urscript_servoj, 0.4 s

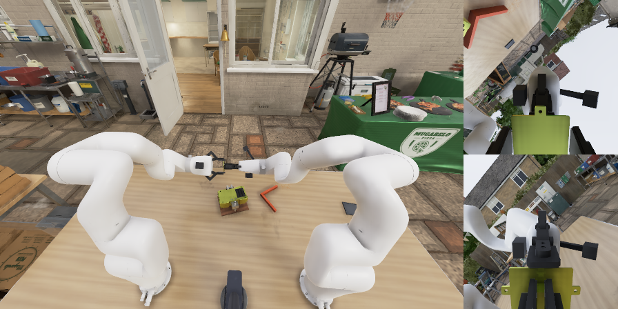R joints 0 15 20 128 102 74 -99, 475 43 252, -1 100 -2, 71 -1 -71, 7. L joints 3 11 -3 133 90 91 -9, 476 86 249, 0 -100 0, 71 0 70, 57. Camera -76 4 816, 75 4 -66, 5 -100 0
servoj([-0.0067, 0.2572, 0.3557, 2.2376, 1.7833, 1.2860, -1.7352]) # right
rq_move(236) # right
servoj([0.0504, 0.2007, -0.0600, 2.3191, 1.5701, 1.5854, -0.1615]) # left
rq_move(92) # left

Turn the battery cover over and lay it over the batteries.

rq_move(255) # right
servoj([0.0461, 0.2006, -0.0637, 2.3194, 1.5640, 1.5905, -0.1608]) # left
rq_move(67) # left
